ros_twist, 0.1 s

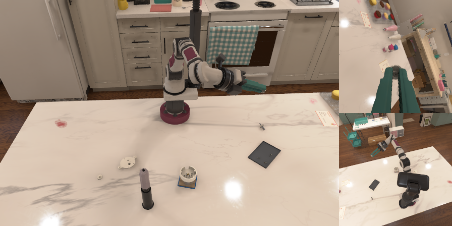R 424 271 465, -20 89 -41, 44 45 78, 9. Camera 1133 -48 964, -77 1 -64, 3 100 -2

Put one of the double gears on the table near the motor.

twist: {linear: {x: 0.012, y: -0.067, z: -0.232}, angular: {x: -0.55, y: -0.38, z: 0.27}}
gripper: {position: 0.000}
